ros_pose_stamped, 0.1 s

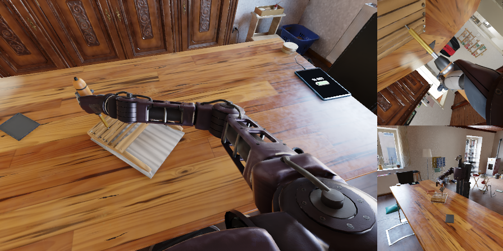R 628 93 200, 100 6 -8, -7 98 -20, 0, tips 16 58 95, 18 62 105, 4 36 103, -10 47 101, -23 54 92. Base. Head -24 53. Camera 120 -31 578, 55 -24 -80, -41 -91 0
pose: {position: {x: 0.6276, y: 0.0931, z: 0.2004}, orientation: {x: -0.095, y: 0.729, z: -0.050, w: 0.676}}
gripper: {position: 0.0000}
thumb: {thumb_x: 0.0157, thumb_y: 0.0582, thumb_z: 0.0953}
index: {index_x: 0.0176, index_y: 0.0619, index_z: 0.1048}
middle: {middle_x: 0.0039, middle_y: 0.0356, middle_z: 0.1033}
ring: {ring_x: -0.0102, ring_y: 0.0467, ring_z: 0.1007}
little: {little_x: -0.0231, little_y: 0.0537, little_z: 0.0923}
base: {forward: 0.0000, left: 0.0000, turn_left: 0.000}
head: {pan: -0.419, tilt: 0.926}

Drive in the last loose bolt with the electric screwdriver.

pose: {position: {x: 0.6278, y: 0.0927, z: 0.2073}, orientation: {x: -0.095, y: 0.730, z: -0.050, w: 0.675}}
thumb: {thumb_x: 0.0209, thumb_y: 0.0842, thumb_z: 0.0714}
index: {index_x: 0.0168, index_y: 0.0462, index_z: 0.1015}
middle: {middle_x: 0.0041, middle_y: 0.0304, middle_z: 0.1000}
ring: {ring_x: -0.0101, ring_y: 0.0465, ring_z: 0.1006}
little: {little_x: -0.0225, little_y: 0.0538, little_z: 0.0923}
base: {forward: 0.0000, left: 0.0001, turn_left: 0.000}
